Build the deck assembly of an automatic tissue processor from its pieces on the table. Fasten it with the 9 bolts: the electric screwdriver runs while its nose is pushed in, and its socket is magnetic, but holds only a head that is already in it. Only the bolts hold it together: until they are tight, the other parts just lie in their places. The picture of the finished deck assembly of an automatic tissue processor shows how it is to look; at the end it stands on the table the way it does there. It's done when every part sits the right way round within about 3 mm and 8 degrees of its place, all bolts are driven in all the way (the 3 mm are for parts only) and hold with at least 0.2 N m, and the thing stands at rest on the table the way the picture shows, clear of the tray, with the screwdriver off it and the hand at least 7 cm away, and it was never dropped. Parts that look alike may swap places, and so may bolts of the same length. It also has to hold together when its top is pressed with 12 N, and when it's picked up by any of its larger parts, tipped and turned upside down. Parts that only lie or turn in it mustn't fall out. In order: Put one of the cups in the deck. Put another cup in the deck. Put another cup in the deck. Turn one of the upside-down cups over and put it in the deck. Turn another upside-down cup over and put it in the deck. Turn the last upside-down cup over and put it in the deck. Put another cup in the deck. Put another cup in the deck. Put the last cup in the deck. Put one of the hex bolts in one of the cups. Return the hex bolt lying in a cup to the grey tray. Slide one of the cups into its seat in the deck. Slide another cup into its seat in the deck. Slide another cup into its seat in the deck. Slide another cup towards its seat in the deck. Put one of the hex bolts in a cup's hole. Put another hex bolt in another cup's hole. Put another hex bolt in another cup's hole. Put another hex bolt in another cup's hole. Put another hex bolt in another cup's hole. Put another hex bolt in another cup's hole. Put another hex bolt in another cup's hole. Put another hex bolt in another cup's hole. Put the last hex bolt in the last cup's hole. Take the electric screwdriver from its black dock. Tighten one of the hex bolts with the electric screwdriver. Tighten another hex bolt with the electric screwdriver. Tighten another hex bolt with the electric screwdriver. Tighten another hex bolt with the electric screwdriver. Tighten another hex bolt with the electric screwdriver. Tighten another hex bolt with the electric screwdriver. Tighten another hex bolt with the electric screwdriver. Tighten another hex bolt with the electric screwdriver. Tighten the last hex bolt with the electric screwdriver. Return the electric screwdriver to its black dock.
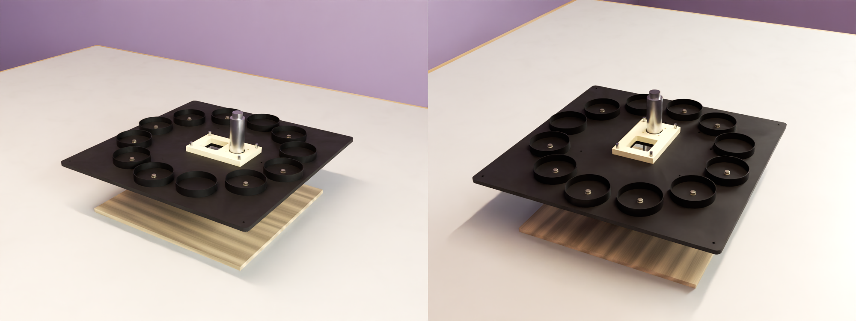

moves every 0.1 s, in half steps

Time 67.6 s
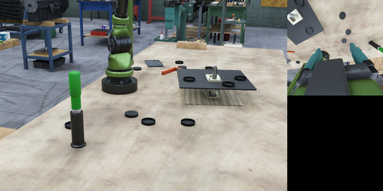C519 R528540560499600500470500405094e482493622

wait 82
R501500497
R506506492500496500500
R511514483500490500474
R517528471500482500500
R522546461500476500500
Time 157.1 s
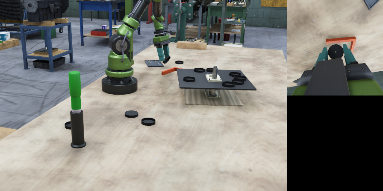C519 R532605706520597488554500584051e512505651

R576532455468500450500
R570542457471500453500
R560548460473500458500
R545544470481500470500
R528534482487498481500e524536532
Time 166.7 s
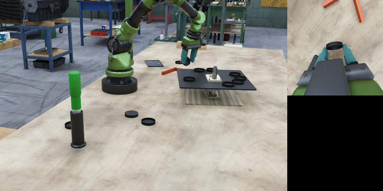C519 R557599667487597518580500560051e516510606

R503472429457532473500e419434553
R501476428454534476500
R500482426452534478500
R499488429451532481500
R499494430451532485500
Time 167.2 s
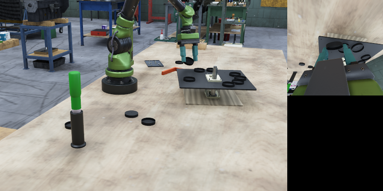C519 R557593645509595470596500529051e499497622

R499502430451532487500
R497508436452532489500
R496514444456528494500
R495518455465522497500
R498520469476516498500
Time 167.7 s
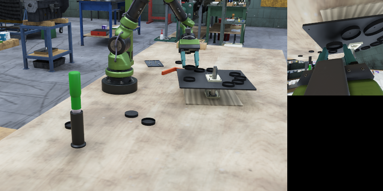C519 R557596630503575434600499504051e510502627

R498520482485510501500
R497520492
R499516498500500500500
R499510498
R499506498
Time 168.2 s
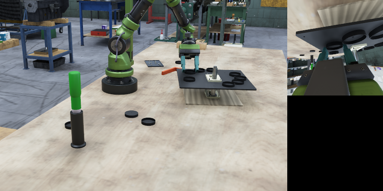C519 R556600628501572431600499501051e516505628

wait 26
R500502500500500500515
R500502500500500500512
hold
hold
hold
hold
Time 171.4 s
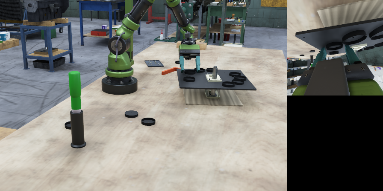C519 R556600628501572431600499501063e516505628

hold
R500496500e500500494
R500490500
R500484500
R497478497500502500500
R493474492500506500500
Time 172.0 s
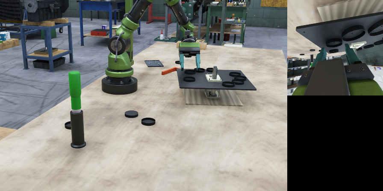C519 R556597628501572431600499501063e514503627

R488474479500512500505
R478478459500522500500
R467482440498532501500
R458488426499540503500
R449492420501544502500
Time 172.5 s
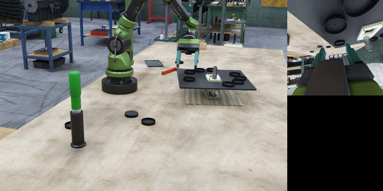C519 R550591617487572432598499481068e506500624

R444496418500544500500
R442500418498544501500
R440504419498546501500
R437510420498546501500e487502468
R436516425498544501500
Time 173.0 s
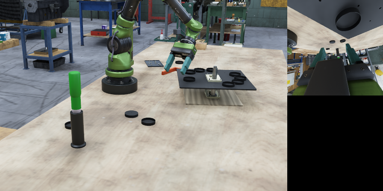C519 R532592593457572446578500437068e500498618

R435518427499544503500
R434518430501544502500
R432522432500544500500
R430528433498542501500
R429532434498542501500
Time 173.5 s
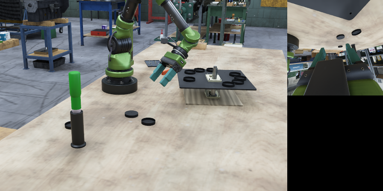C519 R515597575439571466549500413068e499500608

R431536435500542500500
R432538439500542500500
R432542443498540501500e491530437
R434542451498536501500
R445540462500530500500
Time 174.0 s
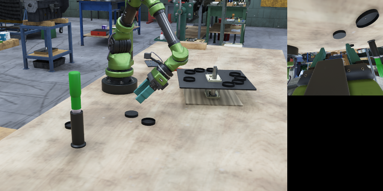C519 R494609557430571495508500400068e497508592

R461534473500522500500
R477524482500512500500
R490516491500504500500
hold
hold
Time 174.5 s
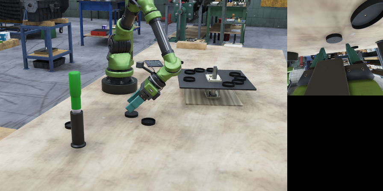C519 R488615553429571503496500400068e497513585

R500500500500500500500
R500500500
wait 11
R500508500
R500518500
R499522498
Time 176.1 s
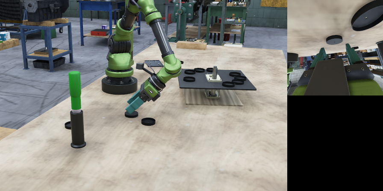C519 R488617553429571503496500400068e497514584

R499520498
R500516500
R503512501
R502508499
hold
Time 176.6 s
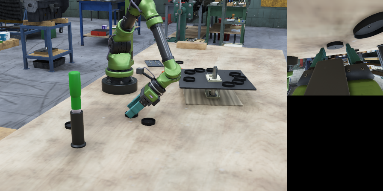C519 R488621553429571503496500400068e498516582

hold
R500500500500500500460
R500500500500500500460
R500500500500500500460
hold
R500500500500500500460
R500500500500500500460
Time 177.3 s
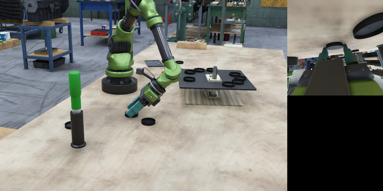C519 R488621553429571503496500400051e499516582

R500500500500500500490
R500500500500500500490
R500500500500500500490
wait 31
R500496500
R501490497
R501484497
R502478499499500498500
